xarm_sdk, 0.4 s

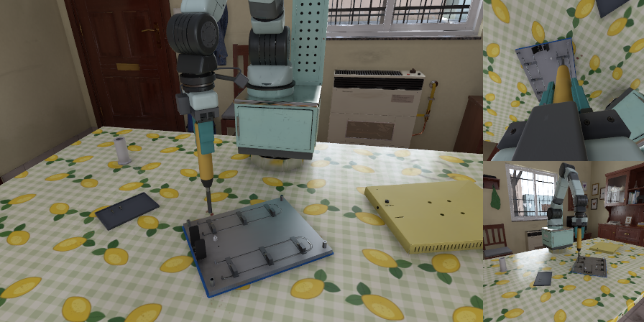R 422 -96 998, 0 0 -100, -80 -60 0, 32. Camera 1001 154 1282, -85 -25 -46, -26 96 -4
arm.set_servo_cartesian([422.1, -96.0, 998.4, 180.0, 0.3, -53.0])
arm.set_gripper_position(285)

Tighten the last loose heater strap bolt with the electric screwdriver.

arm.set_servo_cartesian([421.2, -95.7, 990.7, 180.0, 0.3, -53.0])
arm.set_gripper_position(0)
